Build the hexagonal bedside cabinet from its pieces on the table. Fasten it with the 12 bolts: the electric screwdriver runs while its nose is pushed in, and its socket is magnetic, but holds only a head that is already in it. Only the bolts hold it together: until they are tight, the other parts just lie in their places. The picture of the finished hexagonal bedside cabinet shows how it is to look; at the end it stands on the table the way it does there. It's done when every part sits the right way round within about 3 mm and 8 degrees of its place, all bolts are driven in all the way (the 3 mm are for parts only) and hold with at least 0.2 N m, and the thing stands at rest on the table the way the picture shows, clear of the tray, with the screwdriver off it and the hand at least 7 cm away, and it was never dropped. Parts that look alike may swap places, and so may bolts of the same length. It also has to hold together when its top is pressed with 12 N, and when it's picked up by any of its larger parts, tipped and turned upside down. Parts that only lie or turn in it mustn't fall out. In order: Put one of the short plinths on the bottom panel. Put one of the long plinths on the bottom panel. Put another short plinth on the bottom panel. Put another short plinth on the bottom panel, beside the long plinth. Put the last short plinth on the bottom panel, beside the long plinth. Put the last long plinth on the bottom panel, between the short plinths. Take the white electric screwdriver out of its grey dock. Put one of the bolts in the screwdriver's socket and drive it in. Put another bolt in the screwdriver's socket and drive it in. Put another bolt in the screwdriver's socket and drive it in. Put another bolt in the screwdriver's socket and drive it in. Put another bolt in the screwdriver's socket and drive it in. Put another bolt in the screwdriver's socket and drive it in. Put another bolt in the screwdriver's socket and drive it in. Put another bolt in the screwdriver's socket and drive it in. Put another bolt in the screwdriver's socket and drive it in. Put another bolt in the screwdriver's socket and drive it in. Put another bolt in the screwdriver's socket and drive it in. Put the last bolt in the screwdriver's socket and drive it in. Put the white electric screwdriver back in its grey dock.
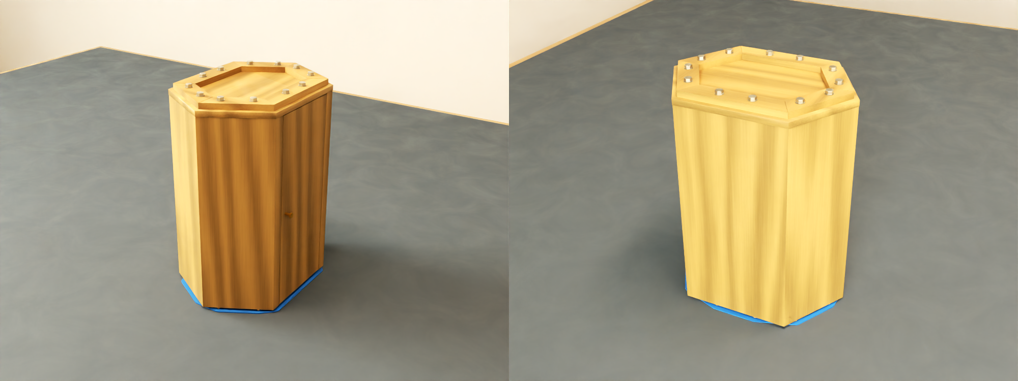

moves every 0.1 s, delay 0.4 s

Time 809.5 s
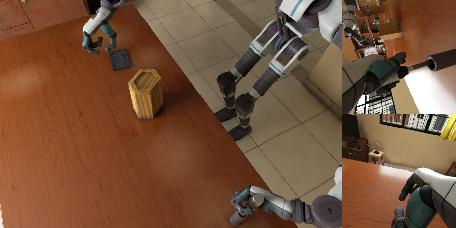C557 R429677441514593467405502468009t524537633i526579635m509555592e467643581 L545704292420544458545497411000t582382598i531441603m507450589e682644357

L500491501m499499494
Lm500498493
L500499500i500502495m500498493
hold
Li500501495m499498493
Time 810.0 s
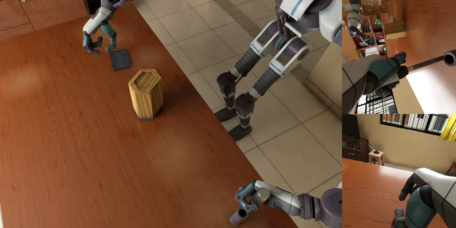C557 R430677441513593467405502468009t524537633i526579635m509555592e467643581 L545692292421545458545497411000t583382598i531443602m508451588e684642357

Li500501494
hold
Lm500498493
Li500501494
hold
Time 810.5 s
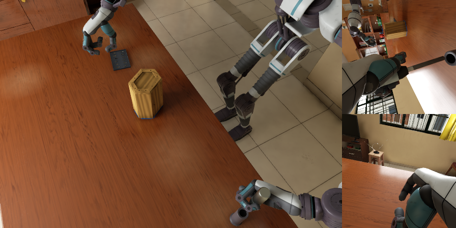C557 R429677441513593467405502468009t524537633i526579635m509555592e467643581 L545692292421544458545497411000t583382598i531444601m508452587e684642357

Li500501494
hold
hold
Li500501494
Lm499498493
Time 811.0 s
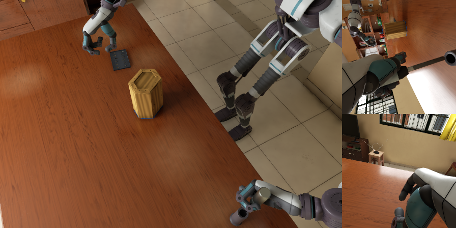C557 R429677441513593467405502468009t524537633i526579635m509555592e467643581 L545692292421544458545497411000t583382598i531445600m508453586e684642357

hold
hold
Li500501494
Lm500498493
hold
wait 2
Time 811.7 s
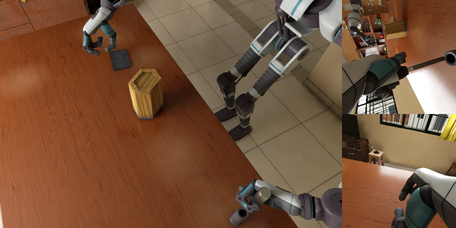C557 R429677441513593467405502468009t524537633i526579635m509555592e467643581 L545692292421544458545497411000t583382598i531446600m508454585e684642357

Li500501494
Lm499497493
hold
hold
hold
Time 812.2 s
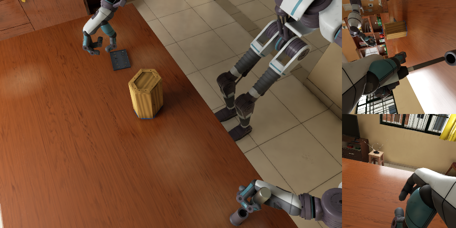C557 R429677441513593467405502468009t524537633i526579635m509555592e467643581 L545692292421544458545497411000t583382598i531446600m508454585e684642357

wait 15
L500497502
L499493503
L495489509
L490487516500501500500
L483487526
L478487533500502500500
L473486540500503500500
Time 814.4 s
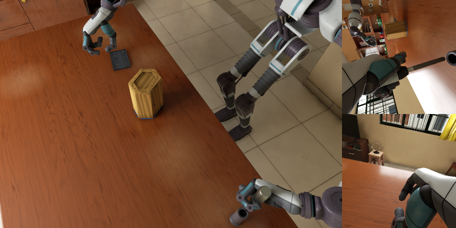C557 R429677441513593467405502468009t524537633i526579635m509555592e467643581 L545690292421544458545497411000t583382598i531447599m508454585e685641358

L471486544500503500500
L469488546500503500500
L469489546500503500500
L469490547501503500500
L470489547501503501500
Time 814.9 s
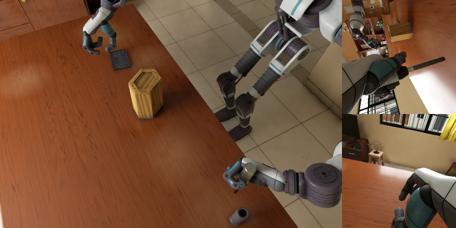C557 R429677441514593467405502468009t524537633i526579635m509555592e467643581 L534684308419544460543497410000t583382598i531447599m508454585e685641358

L469490546500503501500m500497493e484506494
L469489545500503500500
L469490546500503500500e478506492
L470492547501503500500
L470489547500503501500
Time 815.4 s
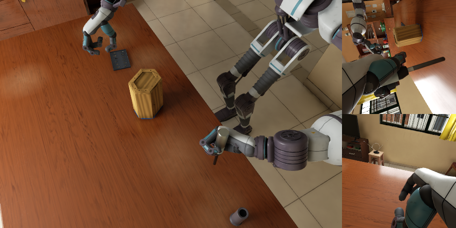C557 R429677441514593467405502468009t524537633i526579635m509555592e467643581 L518678332417543464539497408000t583382598i531447599m507454585e680644355

L470491547500503500500
L470491547500503500500e469506492
L470490546500503500500
L469491546500503500500
L469492546500503500500
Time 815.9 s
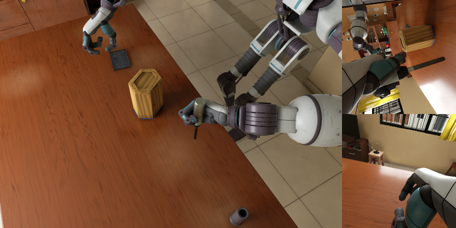C557 R429677441514593467405502468009t524537633i526579635m509555592e467642582 L501674356415541467534497406000t583382598i531447599m508455584e669648352

L469491547501503500500e459501495
L469492548501503500500
L469491548500503500500
L469492548500503500500
L470491547500503500500e453501501
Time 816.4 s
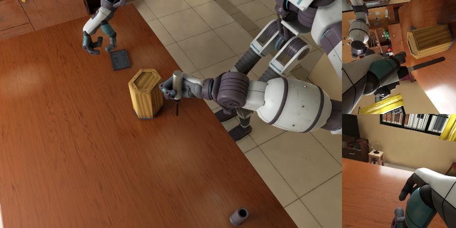C557 R429677441513593467405502468009t524537633i526579635m509555592e467642582 L485669379413540471530497405000t583382598i531447599m508455584e651651348

L470492546500503500500
L471491545
L472490544500502501500e454502507
L476492539500502501500
L479494533500502500500
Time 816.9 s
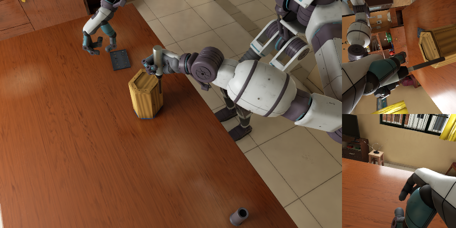C557 R429677441514593467405502468009t524537633i526579635m509555592e467642581 L469666404412540476525497403000t583382598i531447599m508455584e627652347

L485496523e475500507
L491497515500501500500
L497497507500501500500
hold
hold
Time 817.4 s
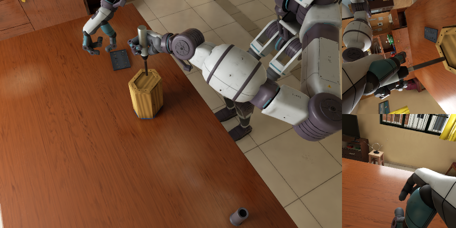C557 R429677441514593467405502468009t524537633i526579635m509555592e467643581 L455662424410539479522497402000t583382598i531447599m508455584e605654351

hold
L500500500
hold
hold
hold
hold
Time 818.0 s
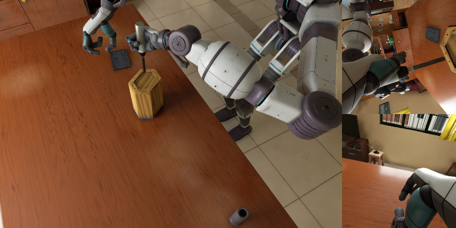C557 R429677441513593467405502468009t524537633i526579635m509555592e467642582 L454661426410538479521497402000t583382598i531447599m508455584e600654352

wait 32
R500499500
R500497500
R500495502t500502500i500497500
R499495506500498501500t499504500i500495500
R498498513501496501500i500495500
R496502520501495502500t500503500i501495500
R495509528501493503500t500503500i500496500
R494517537501490504500i500497500
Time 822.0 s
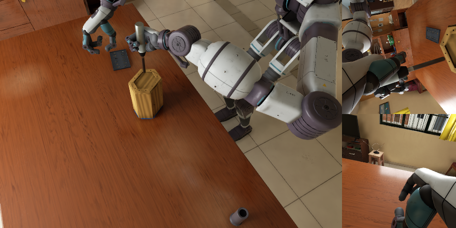C557 R429676441514593467406502467008t524538633i526578635m509555592e467642582 L454661426410538479521497402000t583382598i531447599m508455584e600654352

R493523543502488504500t500503500
R491525545503488504500t501500500e514508541
R491527545503487504500t501502499i501497499m500500498
R491527545503487504500t501504498i501495498m500499496
R490528546503487504500e517507536
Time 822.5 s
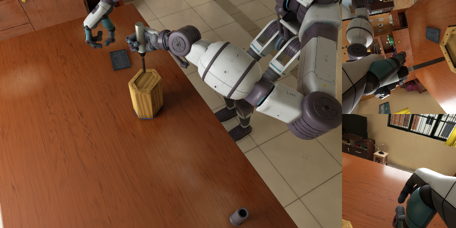C557 R427680455512595471411498455000t524543633i527571635m509555592e470644593 L454661426410539480521497402000t583382598i531447599m508455584e600654352

R491530546503487504500t499501501i499503501m500500503
R492530546504487504500
R492529546504488504500m500500503
R492529545504488504500m500500501e517503526
R492530545504488504500
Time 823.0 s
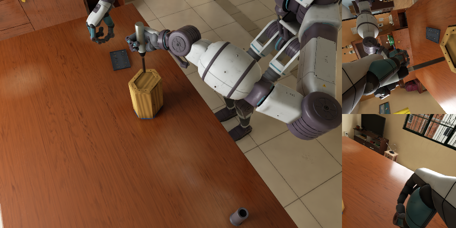C557 R422695479510597479424494436000t525547631i528566634m509554589e477649613 L454662426410539480521497402000t583382598i531447599m508455584e600654352

R491530545505487504500
R491533546506488503500
R491530543505488503500
R492528541505489503500
R493524536505490503500e508501510
